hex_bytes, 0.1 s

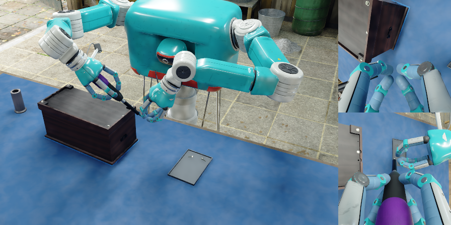R -165 554 924, 63 77 8, 32 -16 -93, 22, tips 0 -18 122, 17 0 122, 0 18 122, -18 0 122. L -65 647 933, -51 85 8, 71 37 60, 11, tips 0 13 121, 12 0 120, 0 -11 120, -12 0 120. Base. Camera 837, 0 56 83, 100 0 0

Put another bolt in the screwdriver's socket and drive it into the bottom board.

8277D37B883774477BF0C8008008008008008008008008008008008007AA87D7E87D67C8758FFF80085182C87380083E80079083E79080083E800800800
